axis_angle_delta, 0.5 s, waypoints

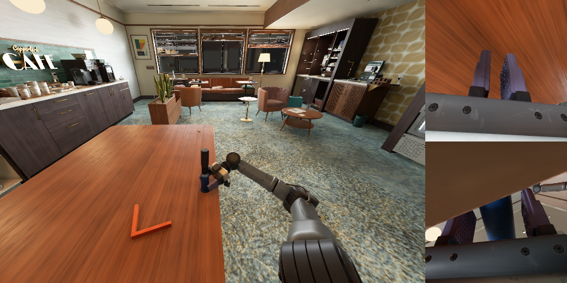R 348 -557 38, 59 75 -29, -79 61 0, 60. L 660 301 139, 0 0 -100, -87 50 0, 17. Base. Head -74 29. Camera 185 -87 531, 24 -84 -48, -96 -27 0

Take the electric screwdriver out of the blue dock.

right position: -0.6 -0.8 0.1; rotation: -0.31 0.94 -0.14 0.2; gripper: 6.6
left position: 0.0 0.0 0.1
base: 0.0 0.0 0.0
